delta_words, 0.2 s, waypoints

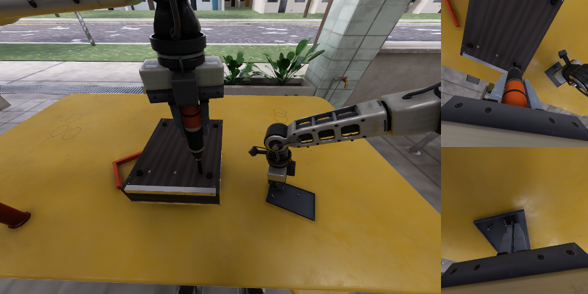R 209 458 268, 28 95 -13, 42 0 91, 2. L -53 182 232, 0 100 1, 99 0 16, 34. Base. Head 0 45. Camera 475, 0 71 71, 100 0 0

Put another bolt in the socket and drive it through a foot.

R down 2 tipaway 0 close 2 L right 1 down 3 tipaway 0 close 10 B500500500 E501500
